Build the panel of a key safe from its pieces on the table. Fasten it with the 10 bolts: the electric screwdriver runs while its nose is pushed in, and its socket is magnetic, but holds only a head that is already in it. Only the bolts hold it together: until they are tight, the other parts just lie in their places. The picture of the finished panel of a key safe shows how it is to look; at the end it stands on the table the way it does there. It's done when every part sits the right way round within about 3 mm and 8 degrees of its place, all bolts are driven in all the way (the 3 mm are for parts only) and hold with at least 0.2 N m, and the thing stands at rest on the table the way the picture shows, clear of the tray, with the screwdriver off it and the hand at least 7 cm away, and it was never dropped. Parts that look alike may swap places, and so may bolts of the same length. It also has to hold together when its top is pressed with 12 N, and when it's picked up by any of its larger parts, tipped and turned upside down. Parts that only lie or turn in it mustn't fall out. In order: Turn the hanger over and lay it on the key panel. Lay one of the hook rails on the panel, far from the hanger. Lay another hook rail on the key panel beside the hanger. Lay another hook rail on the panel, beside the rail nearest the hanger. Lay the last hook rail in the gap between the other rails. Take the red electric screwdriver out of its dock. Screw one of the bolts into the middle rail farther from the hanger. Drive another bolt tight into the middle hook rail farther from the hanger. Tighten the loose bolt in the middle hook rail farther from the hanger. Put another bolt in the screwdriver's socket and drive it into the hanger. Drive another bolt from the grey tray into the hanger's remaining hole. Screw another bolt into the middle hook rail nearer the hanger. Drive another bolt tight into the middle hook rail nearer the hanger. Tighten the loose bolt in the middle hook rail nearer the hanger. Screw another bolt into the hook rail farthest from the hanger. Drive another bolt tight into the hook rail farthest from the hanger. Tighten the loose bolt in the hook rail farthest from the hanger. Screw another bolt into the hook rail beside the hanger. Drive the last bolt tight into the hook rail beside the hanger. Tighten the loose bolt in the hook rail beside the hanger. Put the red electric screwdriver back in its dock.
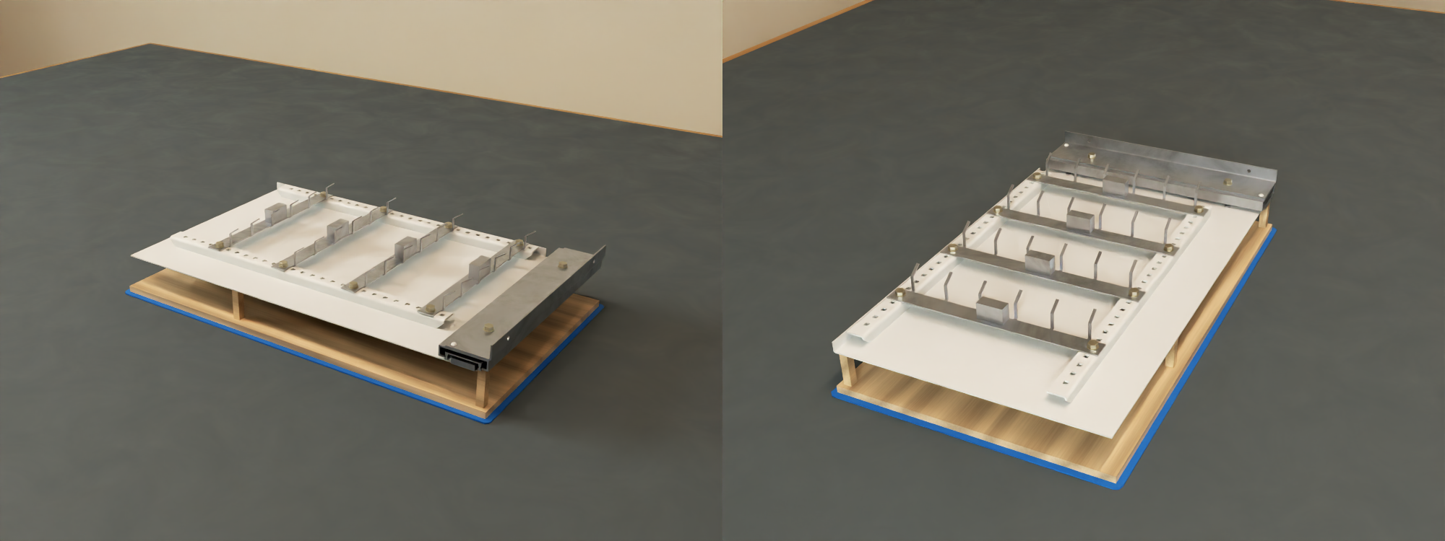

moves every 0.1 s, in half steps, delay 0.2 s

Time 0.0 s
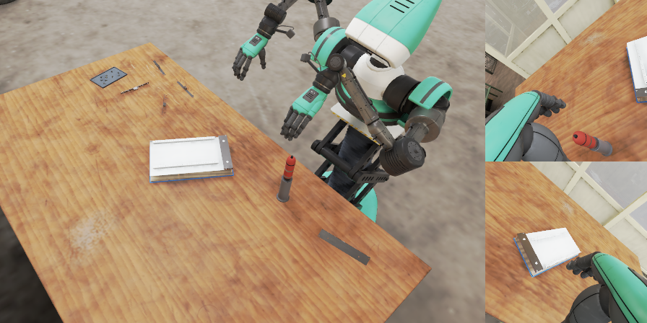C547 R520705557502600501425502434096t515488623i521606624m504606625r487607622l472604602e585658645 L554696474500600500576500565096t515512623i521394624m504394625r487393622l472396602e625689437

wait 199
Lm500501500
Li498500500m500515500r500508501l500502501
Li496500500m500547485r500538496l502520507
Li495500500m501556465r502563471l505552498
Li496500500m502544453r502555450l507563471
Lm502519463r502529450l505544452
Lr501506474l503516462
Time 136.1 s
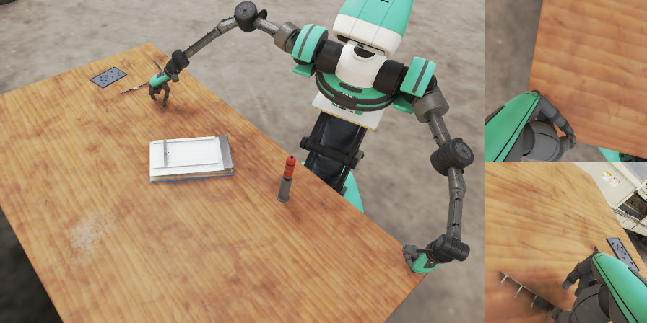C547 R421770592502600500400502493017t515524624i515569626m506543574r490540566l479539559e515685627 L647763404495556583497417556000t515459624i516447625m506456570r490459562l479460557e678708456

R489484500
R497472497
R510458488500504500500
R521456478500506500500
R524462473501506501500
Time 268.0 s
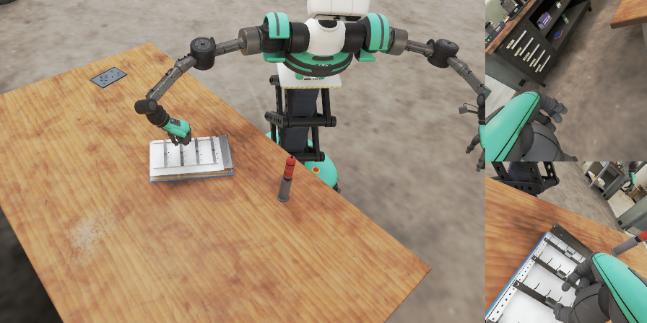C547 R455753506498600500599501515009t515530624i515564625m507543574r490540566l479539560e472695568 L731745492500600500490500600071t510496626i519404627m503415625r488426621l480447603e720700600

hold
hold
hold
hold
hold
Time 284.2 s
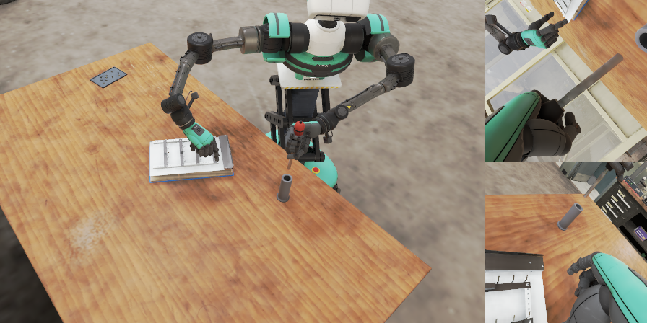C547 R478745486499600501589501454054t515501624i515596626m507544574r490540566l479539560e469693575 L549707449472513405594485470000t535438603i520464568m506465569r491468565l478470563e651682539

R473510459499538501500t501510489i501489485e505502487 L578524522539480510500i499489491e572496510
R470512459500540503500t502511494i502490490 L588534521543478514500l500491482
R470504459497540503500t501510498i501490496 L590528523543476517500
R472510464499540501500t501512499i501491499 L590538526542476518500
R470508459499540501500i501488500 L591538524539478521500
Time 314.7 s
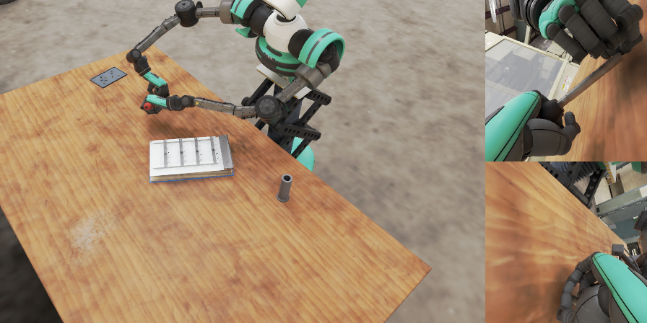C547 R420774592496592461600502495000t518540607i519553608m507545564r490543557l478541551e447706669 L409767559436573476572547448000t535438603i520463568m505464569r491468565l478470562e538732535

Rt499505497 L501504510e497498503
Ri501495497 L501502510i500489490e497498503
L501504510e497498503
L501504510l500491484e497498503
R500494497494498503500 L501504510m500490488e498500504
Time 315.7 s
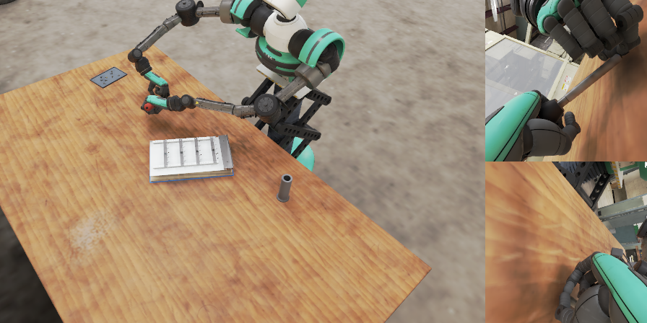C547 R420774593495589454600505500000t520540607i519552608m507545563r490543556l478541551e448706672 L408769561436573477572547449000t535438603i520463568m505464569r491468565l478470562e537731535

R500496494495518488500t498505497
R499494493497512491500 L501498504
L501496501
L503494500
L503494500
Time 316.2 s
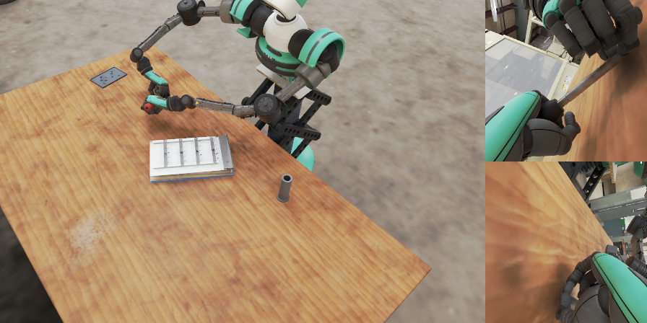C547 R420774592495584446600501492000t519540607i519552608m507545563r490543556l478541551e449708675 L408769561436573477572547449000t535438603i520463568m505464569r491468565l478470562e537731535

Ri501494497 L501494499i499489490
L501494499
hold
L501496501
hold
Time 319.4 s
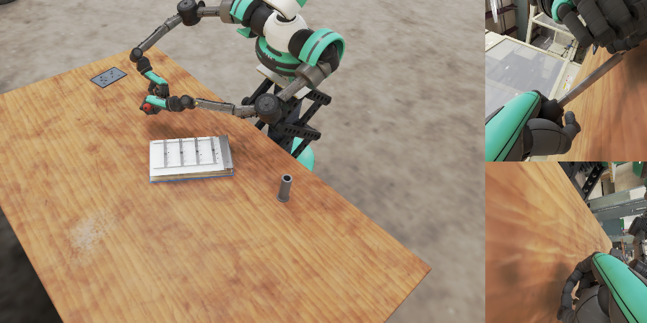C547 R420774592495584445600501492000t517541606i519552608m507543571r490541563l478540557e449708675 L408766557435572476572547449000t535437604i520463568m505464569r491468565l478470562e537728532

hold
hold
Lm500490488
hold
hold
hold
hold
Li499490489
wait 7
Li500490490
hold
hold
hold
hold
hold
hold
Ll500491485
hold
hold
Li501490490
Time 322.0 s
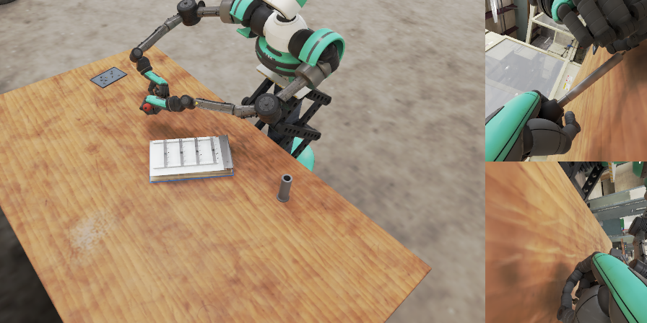C547 R420774592495584445600501492000t517541606i519552608m507543571r490541563l478540557e449708675 L408766557435572476572547449000t535437603i520463568m506464569r491468565l478470563e537728532

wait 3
R501496501 L500496500
R501492507500502500500t500499500i500502500m499500502r500500501l501500501 L500492494r499490490
R497486514501508499500t500496500i499505500r500500502l500500502 L503486483
R481482526506526497500t500494500i499507500m500500502l500499502 L514476465499500499500e508470462
R466482534510544496500m500500502r500500502l500500502 L523468448496502498500
R454486535512556495500m500500502 L530460436492502497500
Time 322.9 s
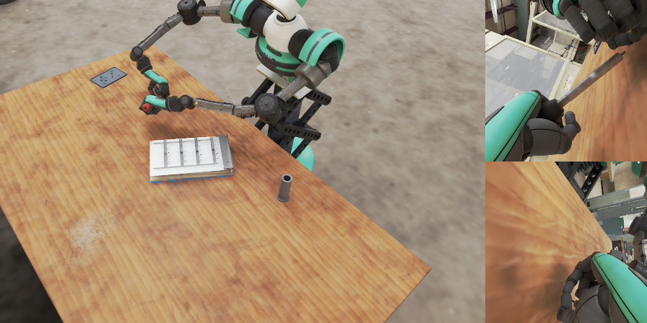C547 R420773593494584445600501491000t517540606i519553608m506543571r490541563l479540557e450707677 L408765556435572476572547449000t535437603i520463568m506464569r491468565l478470563e537727531

R451490532512558495500e512478536 L536460433492502497500r499490489
R448494532510560493500 L541458432492502497500
R448494532510560490500 L542460431490502495500i500490490l500491484
R449492531509560489500 L541454429487504495500
R449490531507560490500 L541456429483504497500
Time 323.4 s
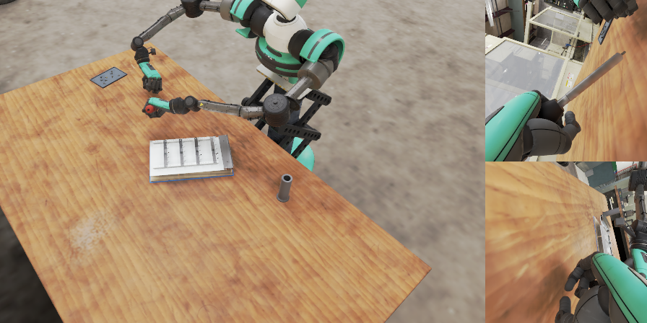C547 R408770602477589461585499447001t517535606i518559608m506543574r490541566l479539559e453702686 L416756540436572473572543445000t535437603i520463568m506464569r491468565l478470563e544717516

R449492534507562490500 L542456428480504496500
R449494534506562489500 L542458431477506496500
R448492532505560487500 L539458431472508496500
R445490532502560487500 L538460432466508499500
R445492532502560487500 L539460431462508500500
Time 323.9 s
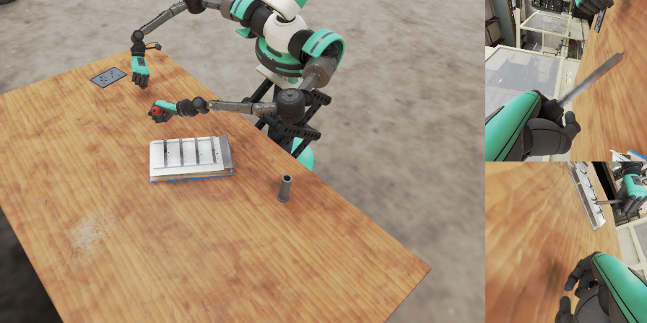C547 R396769610471594480551498414001t517535606i518559608m506543574r490541566l479539559e455700691 L425747524436568465570534438000t535437603i520463568m506464569r491468565l478470563e553700505

R445494532500560489500 L542462431459510503500
R445494532499560487500 L543460432454512507500
R444494533496562487500e497490497 L540462435452512510500
R442494532496562487500 L539464436451512512500
R442494532495560488500 L538468438454512515500
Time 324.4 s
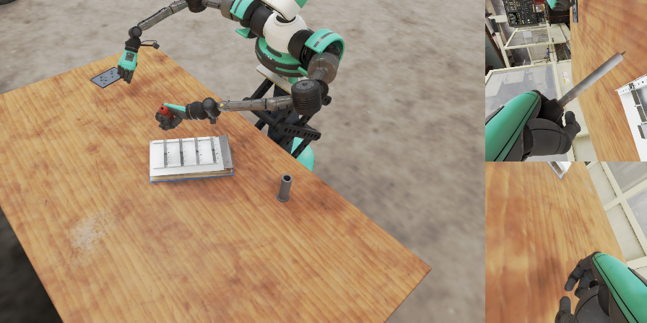C547 R382768618476597496500496400001t517535606i518559608m506543574r490541566l479539559e456699692 L434736505432553450565513425000t535437603i520463568m506464569r491468565l478470563e564688500

R444496533493560490500 L536474439458510517500
R444496536492560491500 L531480449465510516500i500490489
R445494535492562491500 L523488463476508512500
R449494534490558493500 L515500478486504508500l499491484
R458494525492546494500 L507506490m499490489
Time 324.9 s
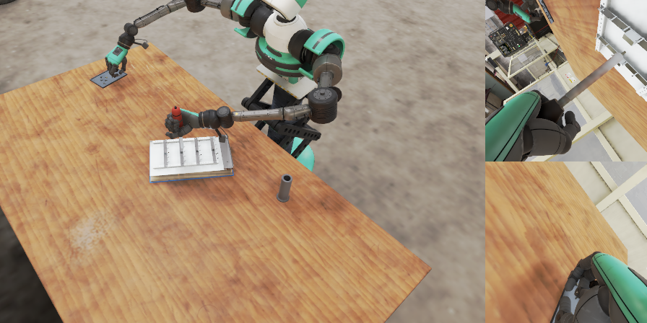C547 R368766627487599501449494414001t517535606i518559608m506543574r490541566l479539559e454698689 L443727489421521442557489419000t535437603i520463568m506464569r491468565l478470562e578693496

R470498520494532497500 L503510497
R486498508497518500500 Ll500491484
hold
R501498501500500500500 Lr498490489
Lm500490488
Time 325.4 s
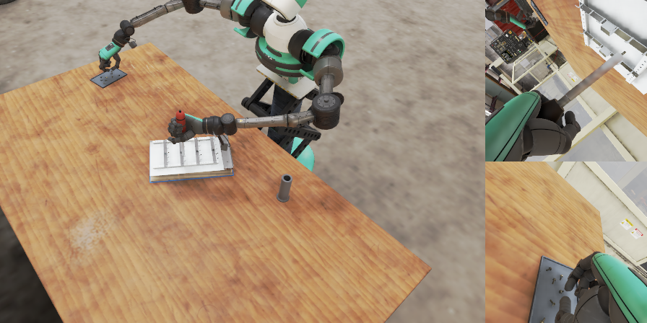C547 R357766633493600498419493442001t517535606i518559608m506543574r490541566l479539559e453698687 L446728485419512443555484418000t535437603i520463568m505464569r491468564l478470562e580699496

hold
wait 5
Ll501491484
Lr499490489
L500498494
L501498483
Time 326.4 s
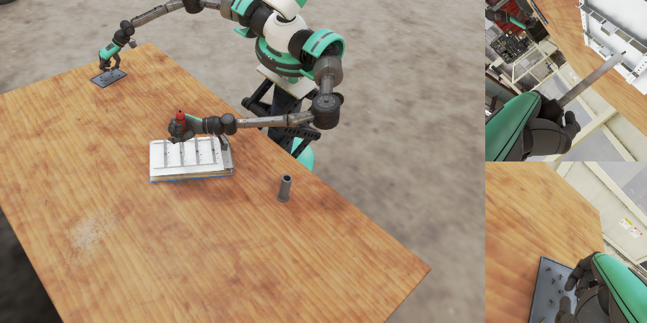C547 R357765633493600498418493443001t517535606i518559608m506543574r490541566l479539559e453698687 L446728485419512443555484418000t535437603i520463568m505464569r491468564l478470562e580699496

L500500473
L498504472
L498508480m500491488
L499512490
L502514496l500491484
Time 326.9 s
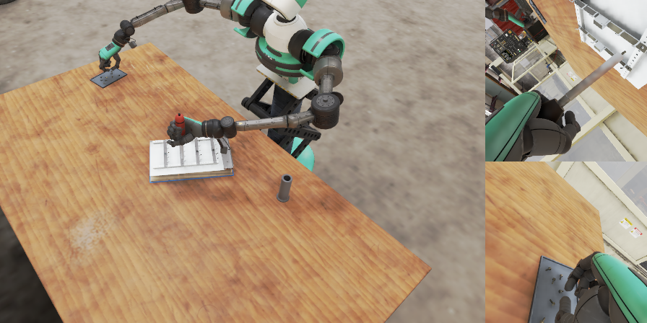C547 R357765633493600498418493443001t517535606i518559608m506543574r490541566l479539559e453698687 L446728481419512443555484418000t535437603i520463568m505464569r491469564l479470562e580698496

L503514500
L501510501
L500502500r499490490
hold
hold
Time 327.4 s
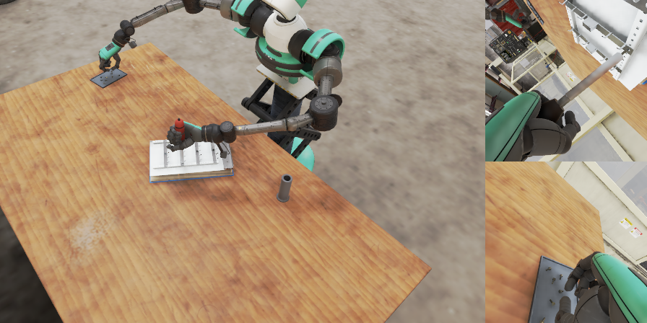C547 R357765633493600498418493443001t517535606i518559608m506543574r490541566l479539559e453698687 L445732479419512443555484418000t535437603i520463568m506464569r491469564l478470562e579701496

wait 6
Li501490490
L501500501m499491488
hold
L499502501
L499502501
L501504501i501490489
L501502501
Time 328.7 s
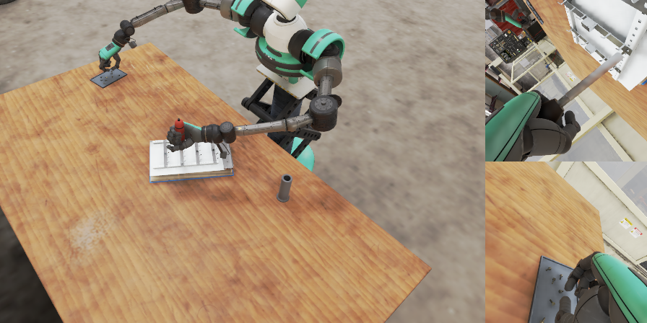C547 R357765633493600498418493443001t517535606i518559608m506543574r490541566l479539559e453698687 L445732479419512443555484418000t535437603i520463568m505464569r491468564l478470562e579702496

L501500501
hold
L500498503
hold
hold
hold
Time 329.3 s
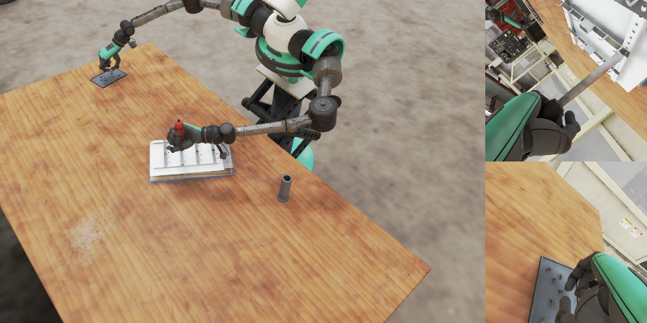C547 R357765633493600498418493443001t517535606i518559608m506543574r490541566l479539559e453698687 L445733480419512443555484418000t535437603i520463568m505464569r491469564l478470562e579702496

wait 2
L500502500r498490491
L501504499
L501504499m500491487
L501502499
L499502499
L497500497
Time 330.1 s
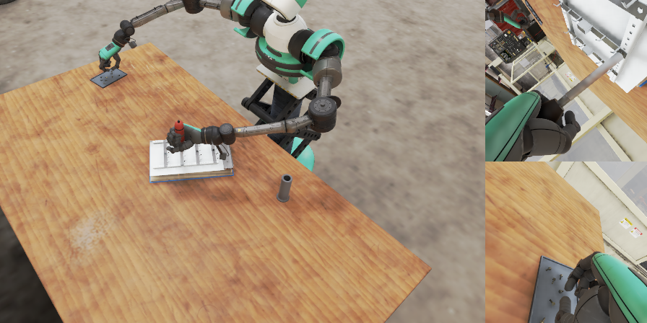C547 R357765633493600498418493443001t517535606i518559608m506543574r490541566l479539559e453698687 L445734479419512443555484418000t535437603i520463568m505464569r491468564l478470562e579703497

L499500496r499490490
L503500494
L506498497
L507498502i501491489
L504498504m500490488
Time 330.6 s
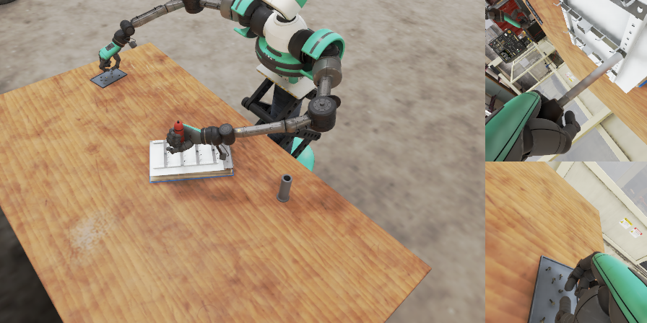C547 R357765633493600498418493443001t517535606i518559608m506543574r490541566l479539559e453698687 L445734479419513443555484418000t535437603i520463568m506464569r491468564l478470562e578703497

L503500506
L500500506
L497500506
L497500503
L496500501
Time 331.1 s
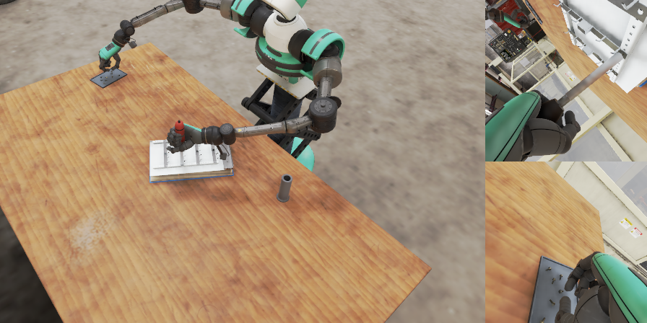C547 R357765633493600498418493443001t517535606i518559608m506543574r490541566l479539559e453698687 L445734479419512442556484419000t535437603i520463568m506464569r491468564l478470562e579704497

L497500497i500491489
hold
L502500496l500491485
L503500497
L506498500
hold
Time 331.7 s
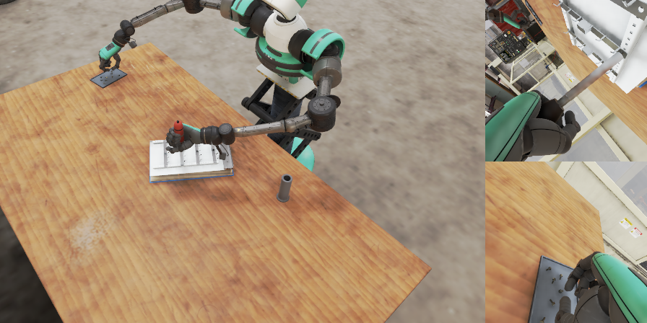C547 R357765633493600498418493443001t517535606i518559608m506543574r490541566l479539559e453698687 L445734479419513443555484418000t535437603i520463568m506464569r491468564l478470562e578702497

L503500503m499490488
L501500504
hold
L498500504
L497500503
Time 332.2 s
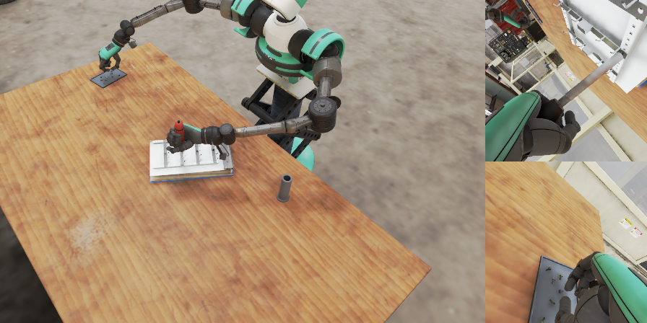C547 R357765633493600498418493443001t517535606i518559608m506543574r490541566l479539559e453698687 L445734479419512442556484418000t535437603i520463568m505464569r491468564l478470562e579703497

L497500500
hold
L500500497
L503500497
hold
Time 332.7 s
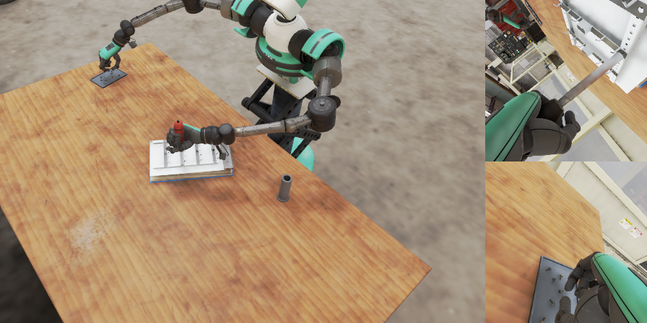C547 R357765633493600498418493443001t517535606i518559608m506543574r490541566l479539559e453698687 L445734480419513443555484418000t535437603i520463568m505464569r491468564l478470562e578703497

L503500500
hold
L501502501m500490488
hold
L501502501
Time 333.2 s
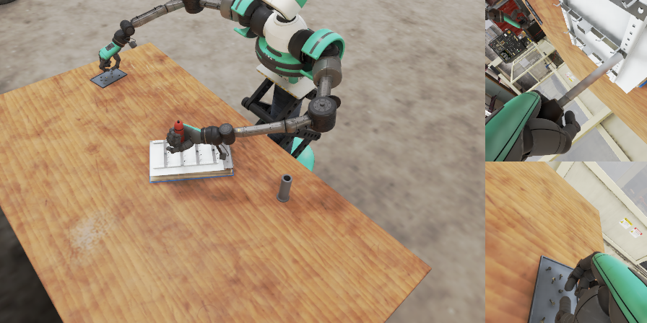C547 R357765633493600498418493443001t517535606i518559608m506543574r490541566l479539559e453698687 L445734479419512443555484418000t535437603i520463568m505464569r491468564l478470562e578703497

hold
Li501491488
hold
L501504501
L501506501
L501508501
L501508501
L501510501
hold
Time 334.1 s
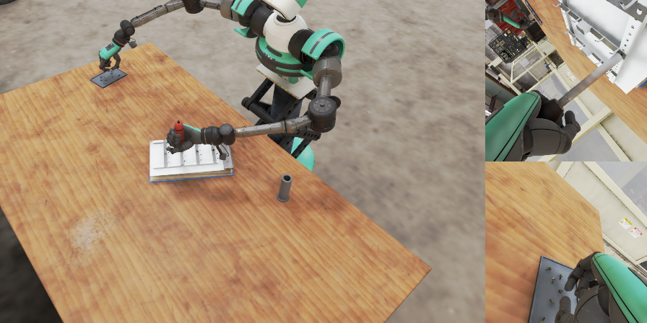C547 R357765633493600498418493443001t517535606i518559608m506543574r490541566l479539559e453698687 L445734479419512443555484418000t535437603i520463568m505464569r491468564l478470562e578703497

hold
hold
Li501491489
hold
hold
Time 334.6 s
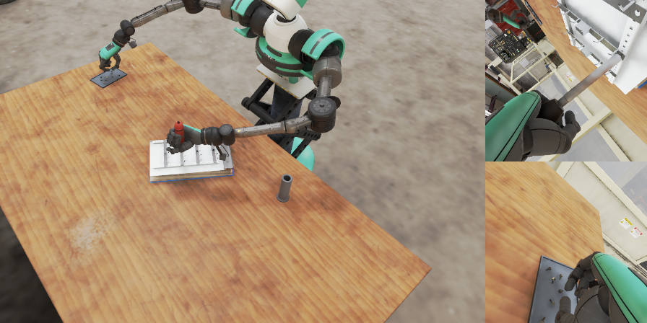C547 R357765633493600498418493443001t517535606i518559608m506543574r490541566l479539559e453698687 L445735479419512443555484418000t535437603i520463568m505464569r491468564l478470562e578704497

hold
hold
hold
L503502500
L503500500
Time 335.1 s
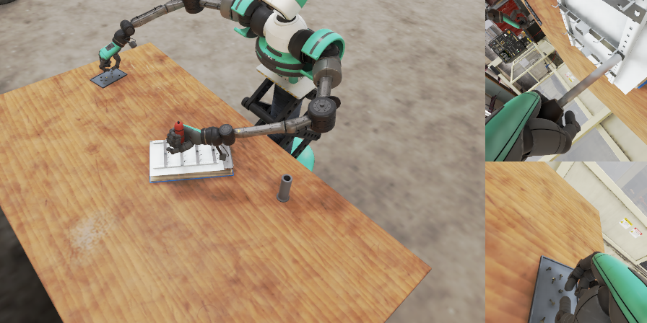C547 R357765633493600498418493443001t517535606i518559608m506543574r490541566l479539559e453698687 L445735479419512443555484418000t535437603i520463568m505464569r491468564l478470562e578704497

hold
L501502501
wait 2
L501502501
L501498501
L501492501
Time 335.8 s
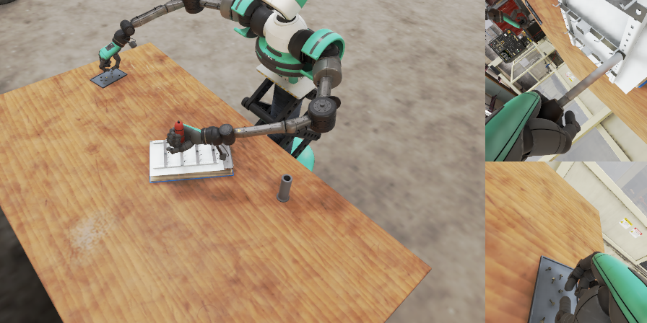C547 R357765633493600498418493443001t517535606i518559608m506543574r490541566l479539559e453698687 L445735479419512443556484418000t535437603i520463568m505464569r491468564l478470562e578704497

L501484501
L501476501
L501470501
L500474500
L500476500
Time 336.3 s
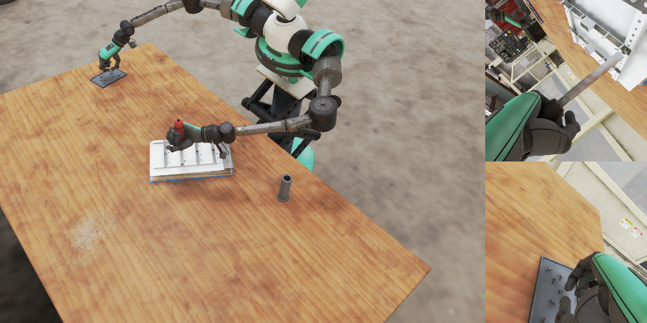C547 R357765633493600498418493443001t517535606i518559608m506543574r490541566l479539559e453698687 L445732479419512443555484418000t535437603i520463568m505464569r491468564l478470562e579702496

L500476500
L501484501
L501492501
Li500491489
hold
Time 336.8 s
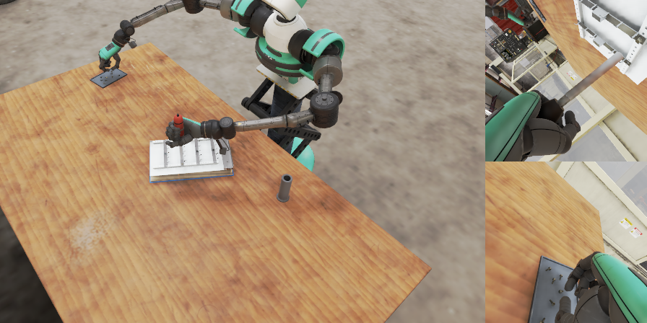C547 R357765633493600498418493443001t517535606i518559608m506543574r490541566l479539559e453698687 L445727480419512443555484418000t535437603i520463568m505464569r491468564l478470562e579697496

hold
L501498501
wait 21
Li501491489
hold
hold
hold
hold
hold
hold
hold
hold
R500510500 Lr499490489
R500524500
R501536499
R503540500
R501534499
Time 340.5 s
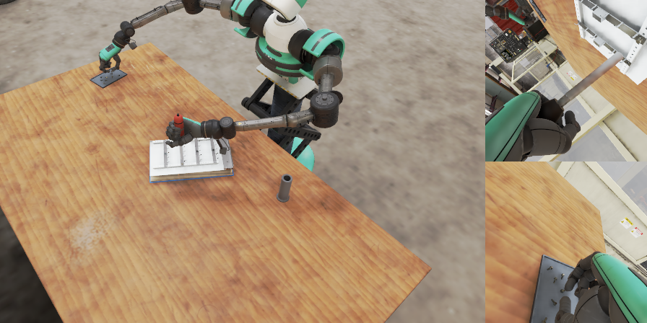C547 R357768633493600498418493442001t517535606i518559608m506543574r490541566l479539559e452699686 L445727480419512443555484418000t535437603i520463568m505464569r491469564l478470562e579697496

R500522500
Lr498490490
R501502501 Ll500491486
hold
hold
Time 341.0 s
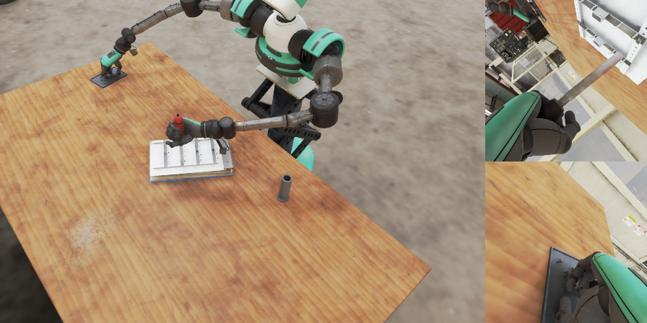C547 R357775633493600498418493443001t517535606i518559608m506543574r490541566l479539559e452701684 L445727480419512443555484418000t535437603i520463568m505464569r491469564l478470562e579697496

Lr499490490
hold
Ll500491485
R499500501
R499502501
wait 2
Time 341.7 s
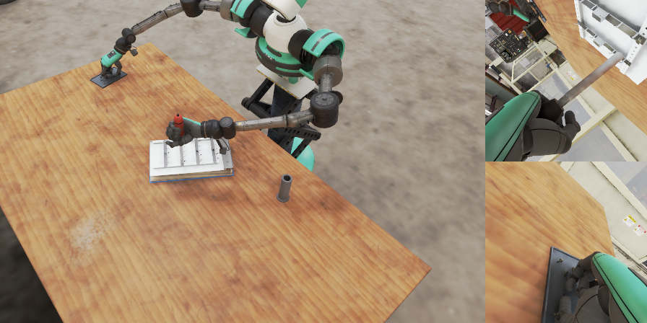C547 R357775633493600498418493443001t517535606i518559608m506543574r490541566l479539559e452702684 L445727480419512443555484418000t535437603i520463568m505464569r491468564l478470563e579697496

R501502501t500504500i500496500
Rt500505500
Ri500495500
R500500500i500495500
hold
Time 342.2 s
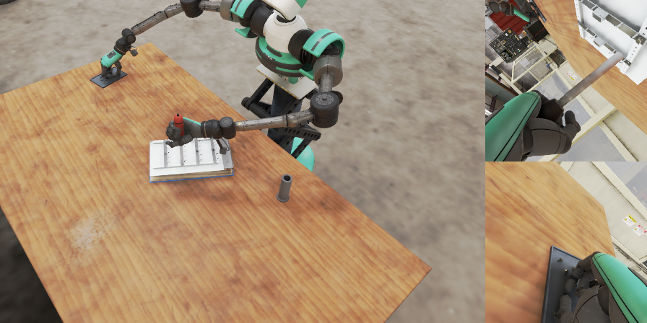C547 R357775633493600498418493443000t517537606i519556608m506543574r490541566l479539559e452702684 L445727480419512443555484418000t535437603i520463568m505464569r491468564l478470563e579697496

Rt500502501i500497500
R501502501t500499500i500499500
Rt500501499i500498499m500500499r500500499l500500499
Ri501497498m500500497r500500497l500500497
Rt501502499
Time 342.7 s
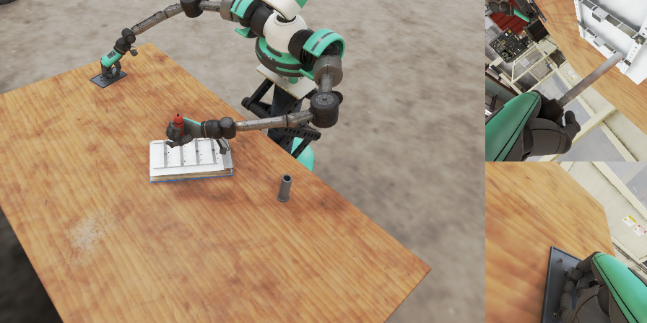C547 R357775633493600498418493443000t517540606i519553608m506543574r490541566l479539559e452702684 L445727479419512443555484418000t535437603i520463568m505464569r491468564l478470563e579697496

R500500500m500500497r500500497
Rm500500497r500500497l501501498
Rm500500497l501501498 Li500490489
Rm500500497r500501498l500501498
Rm500500497r500501498l500500498 Lr499490491
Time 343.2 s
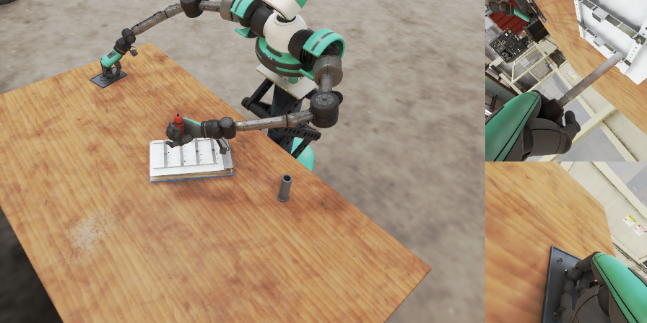C547 R357776633493600498418493443000t518539606i520552607m506543570r490541561l479540556e452702684 L445727480419512443555484418000t535437603i520463568m505464569r491468564l478470563e579697496

Rm500501498
R501502501l500500499
Lm499490489
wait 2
Li501491489
hold
R500498500
R501494499 Lm500491488
R501486499 Lr498490490l500491484
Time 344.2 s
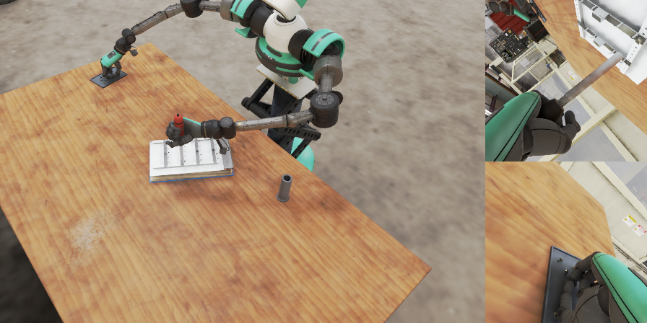C547 R357776633493600498418493443000t518539606i520552607m506544566r490541559l479540553e452702684 L445727479419512443555484418000t535437603i520463568m505464569r491468565l478470563e579697496

R501478501
R500470503
R500466503 Lr499490490
R499466501
R499468499
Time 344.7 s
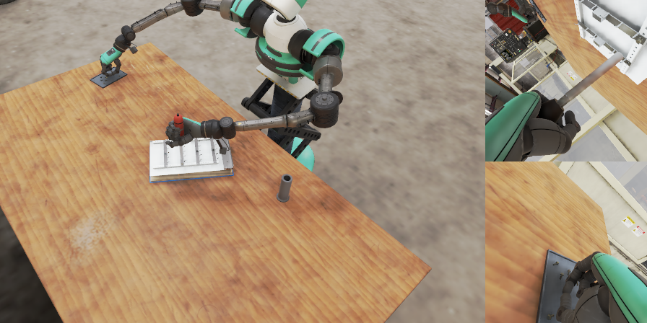C547 R357771633493600498418493443000t518539606i520552608m506544566r490541559l479540553e452701685 L445727480419512443555484418000t535437603i520463568m505464569r491468565l478470562e579697496

R500478500
R501490501
hold
hold
hold
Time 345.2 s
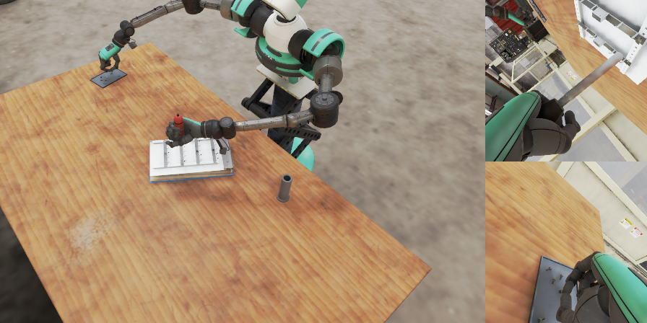C547 R357766633493600498418493443000t518539606i520552608m506544566r490541559l479540553e453699687 L445727479419512443555484418000t535437603i520463568m505464569r491468564l478470562e579697496

Lm500491487
Lr499490489
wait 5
R504498499501496501500 L501496501
R514500492503486503500 L501492501
R529500484504470502500 L501488507503500497500
R542502475506454503500 L501488518509498495500
